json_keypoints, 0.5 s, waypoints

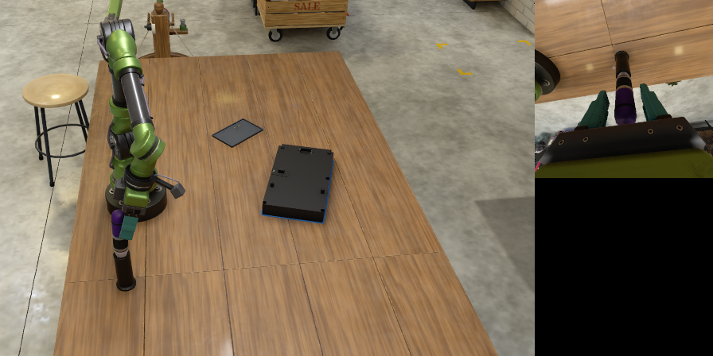R 3 -311 954, -29 0 -96, 1 -100 0, 56. Camera 143 -1389 1902, 13 78 -61, 99 -14 3
{"arm": {"points": [38.3, -310.5, 1068.9, 2.7, -272.8, 954.2, 3.2, -348.7, 954.3]}}

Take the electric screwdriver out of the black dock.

{"arm": {"points": [14.3, -309.2, 1037.3, -21.4, -271.7, 922.6, -21.0, -347.6, 922.7]}}
